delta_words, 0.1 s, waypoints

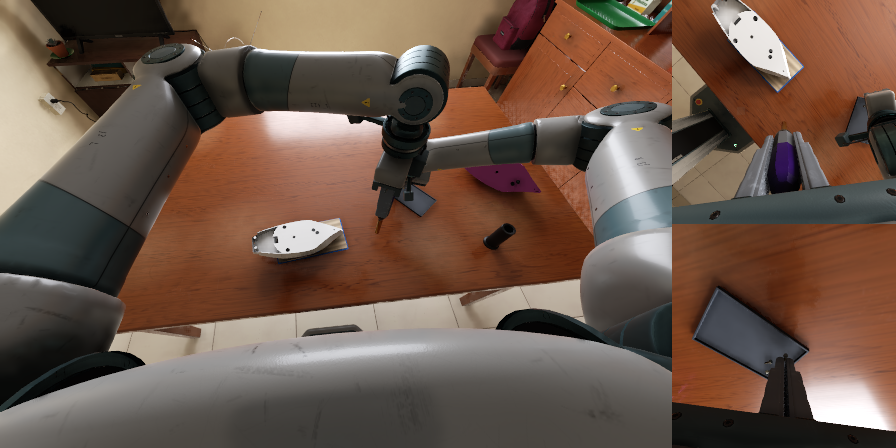R 222 672 546, 10 91 39, -97 0 25, 2. L 105 434 299, 1 100 -1, 38 0 92, 29. Base. Camera 699, 0 86 50, 100 0 0

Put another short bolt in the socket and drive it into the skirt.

R left 9 up 39 near 14 tipnear 3 cw 5 tipleft 8 open 2 L left 8 up 3 away 26 cw 20 close 29 B500501500
